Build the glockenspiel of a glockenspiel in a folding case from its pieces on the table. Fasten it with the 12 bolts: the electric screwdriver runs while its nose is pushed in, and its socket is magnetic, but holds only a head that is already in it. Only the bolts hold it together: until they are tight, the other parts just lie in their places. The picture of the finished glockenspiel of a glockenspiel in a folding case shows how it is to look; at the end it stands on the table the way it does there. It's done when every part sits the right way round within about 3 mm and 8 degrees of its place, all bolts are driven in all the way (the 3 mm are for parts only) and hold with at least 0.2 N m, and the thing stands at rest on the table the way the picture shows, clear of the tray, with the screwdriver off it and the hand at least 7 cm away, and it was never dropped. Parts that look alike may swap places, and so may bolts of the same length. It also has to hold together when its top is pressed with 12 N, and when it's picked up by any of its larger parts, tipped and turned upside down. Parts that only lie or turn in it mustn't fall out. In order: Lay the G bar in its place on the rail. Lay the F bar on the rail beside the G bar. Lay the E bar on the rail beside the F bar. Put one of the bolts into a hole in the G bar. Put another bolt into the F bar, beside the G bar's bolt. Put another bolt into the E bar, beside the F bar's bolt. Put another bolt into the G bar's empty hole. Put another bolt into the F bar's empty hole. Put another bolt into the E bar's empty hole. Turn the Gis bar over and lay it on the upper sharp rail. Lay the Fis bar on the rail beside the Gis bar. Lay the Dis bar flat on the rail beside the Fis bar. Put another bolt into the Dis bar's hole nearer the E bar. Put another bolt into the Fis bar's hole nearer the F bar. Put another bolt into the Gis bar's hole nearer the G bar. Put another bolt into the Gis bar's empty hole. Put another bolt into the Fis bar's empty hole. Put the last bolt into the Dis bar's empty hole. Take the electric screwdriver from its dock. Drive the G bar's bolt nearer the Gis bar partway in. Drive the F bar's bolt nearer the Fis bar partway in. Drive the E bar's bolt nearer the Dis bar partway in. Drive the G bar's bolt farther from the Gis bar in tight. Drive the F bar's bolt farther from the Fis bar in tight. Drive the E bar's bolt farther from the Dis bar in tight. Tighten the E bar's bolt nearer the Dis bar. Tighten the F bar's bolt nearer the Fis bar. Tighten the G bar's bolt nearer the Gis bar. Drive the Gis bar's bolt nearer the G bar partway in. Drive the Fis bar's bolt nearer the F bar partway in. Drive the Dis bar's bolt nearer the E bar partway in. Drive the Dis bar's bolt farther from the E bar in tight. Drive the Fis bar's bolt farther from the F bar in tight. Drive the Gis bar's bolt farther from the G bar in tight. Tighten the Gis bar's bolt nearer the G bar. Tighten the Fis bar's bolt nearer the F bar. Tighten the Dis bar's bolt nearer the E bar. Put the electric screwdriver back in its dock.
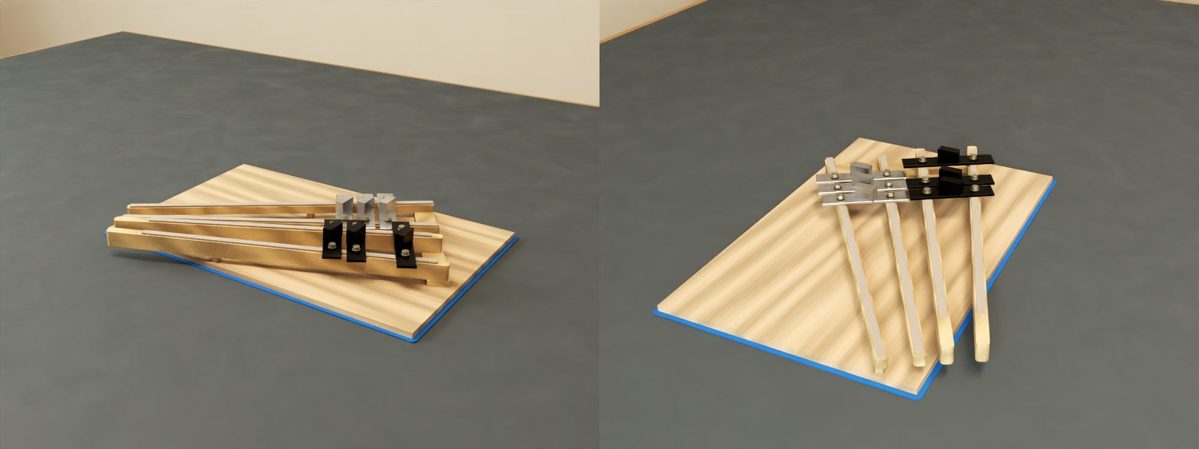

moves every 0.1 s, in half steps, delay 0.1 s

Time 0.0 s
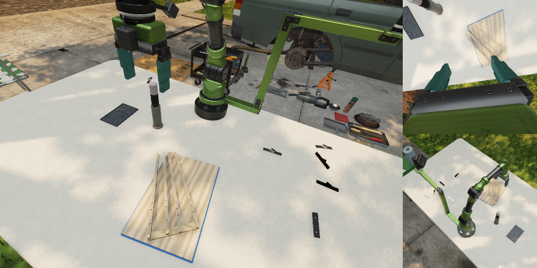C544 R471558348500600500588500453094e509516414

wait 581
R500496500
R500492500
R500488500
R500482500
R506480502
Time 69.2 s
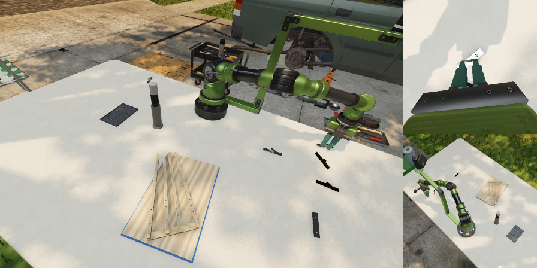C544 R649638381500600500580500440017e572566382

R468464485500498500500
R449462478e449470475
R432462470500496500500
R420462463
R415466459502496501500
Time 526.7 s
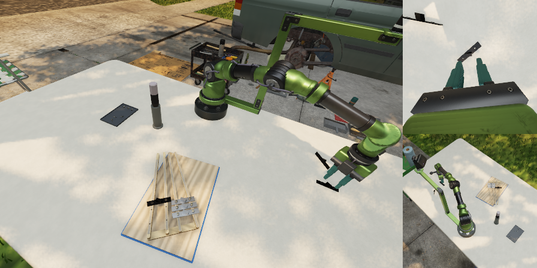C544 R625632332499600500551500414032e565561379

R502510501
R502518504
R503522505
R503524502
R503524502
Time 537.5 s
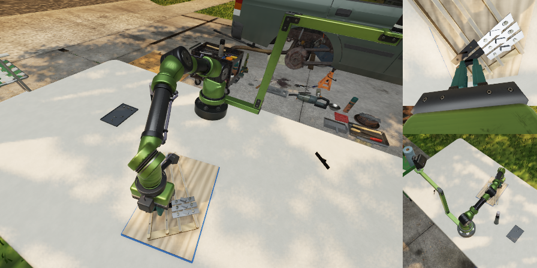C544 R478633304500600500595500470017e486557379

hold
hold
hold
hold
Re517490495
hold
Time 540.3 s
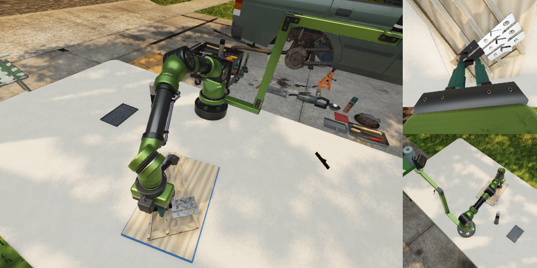C544 R478634304500600500595500470026e488556378

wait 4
Re514492495
hold
R500498500
hold
hold
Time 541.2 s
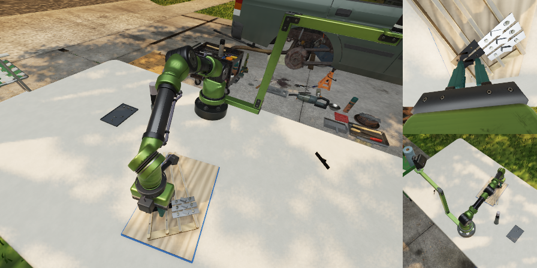C544 R478634304500600500595500470026e490555377

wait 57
R500498500
R500496500
R500490500
R500482500
R504476501
R510474503500500500540
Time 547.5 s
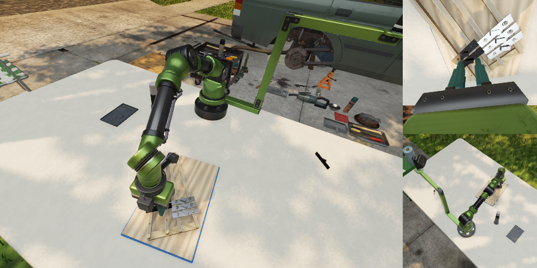C544 R478632304500600500595500470026e490554378

R524472509500504500540
R542472515500506500540
R561472522500508503540
R579476529500512503540
R589480532500514500540
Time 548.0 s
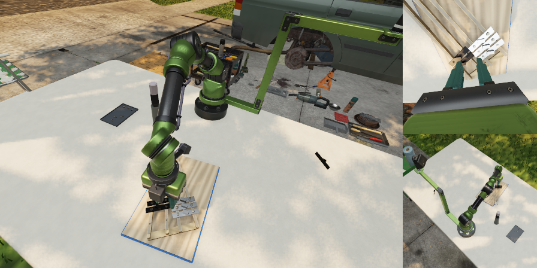C544 R487625307499600500594501466040e494545381

R591486533500516500540
R592492534500516500500
R592496534500516500500
R592498534502518501500
R592498534502518501500
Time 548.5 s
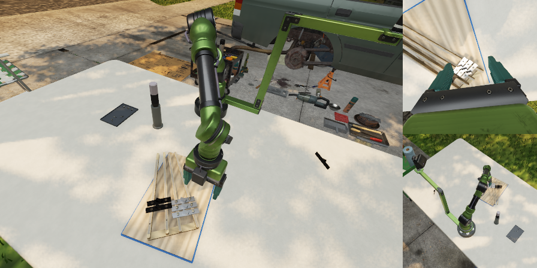C544 R512621316498600499588501452088e504533388

R595498534499518502500e534480512
R595500534499518502500
R592500534500520500500
R594498533500520500500
R594500533499520502500
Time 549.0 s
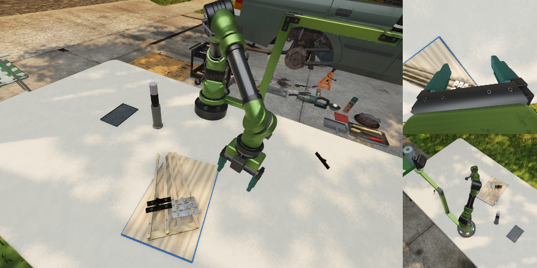C544 R537621326496600499578502438094e515528391

R594500533499522502500
R592500534500522500500
R592500534500522500500
R592500534499520502500
R594500536499520502500
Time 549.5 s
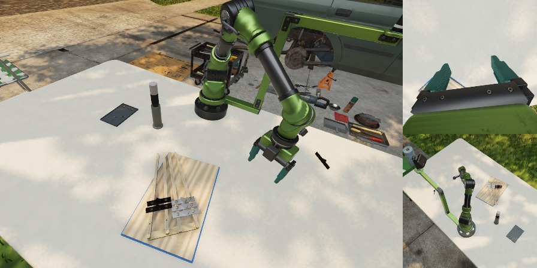C544 R563621335495600499564503423094e527526392

R594500536499520502500
R592500534497520500500
R591500533497520500500
R592502532500520500500
R594502533500518500500
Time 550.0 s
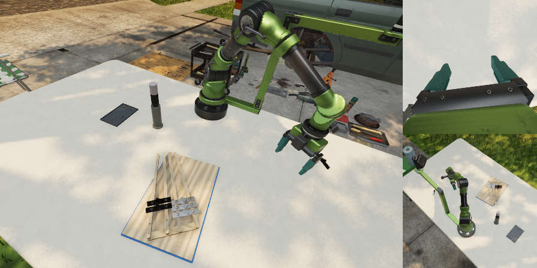C544 R589621344493600498548502412094e541529392

R594500533497518500500e551526494
R594502533497518500500e544534486
R595506534499518502500e543544478
R592512534499516502500e547554476
R591520533497514500500e550560478
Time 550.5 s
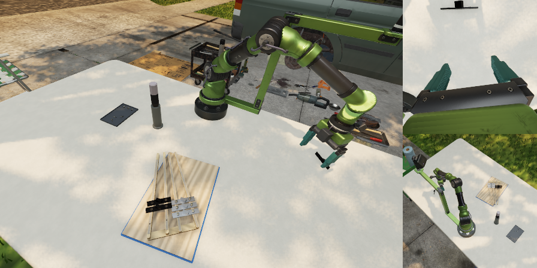C544 R614622353491600499532501405094e555537389

R585530531498514499500e550566481
R577538528498512499500e551570487
R562538521498510499500e543568488
R543534516500508500500e528562487
R525526510e514546488
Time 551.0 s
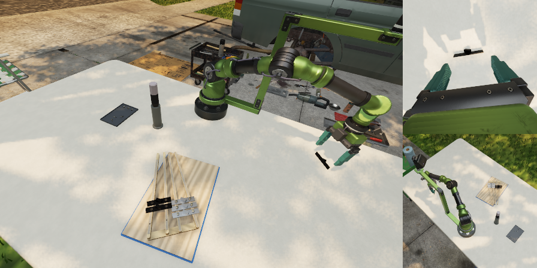C544 R636630361491600498520500402094e568556385

R513516503
R504508498498500499500
hold
hold
hold
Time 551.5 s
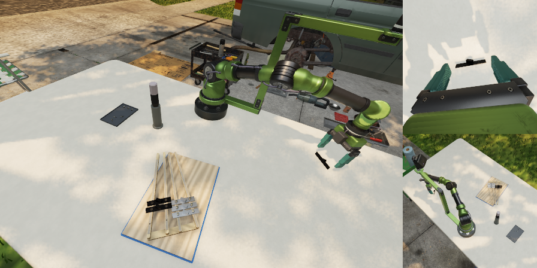C544 R640634362491600498518500402094e571562383

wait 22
R499502502
R499508502
R500514500
R500520500
R499522502
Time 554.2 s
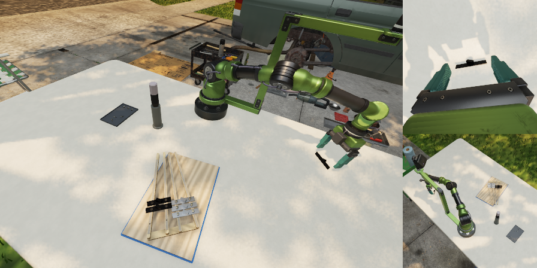C544 R640635363491600498518500402094e571562383

R499522502
R498520499
R500516500
R500512500
hold
